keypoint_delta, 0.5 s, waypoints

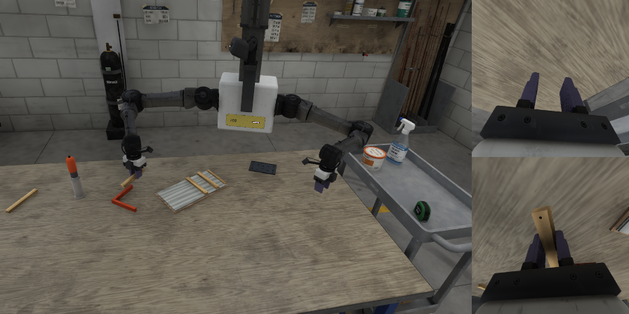R -431 910 1211, -1 100 -1, 93 1 -37, 21. L 443 830 1083, 0 100 0, 73 0 68, 39. Base. Camera 969, 4 54 84, 100 -6 0

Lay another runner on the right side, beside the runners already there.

R615495476521500481484499520 L500500500 B500500500
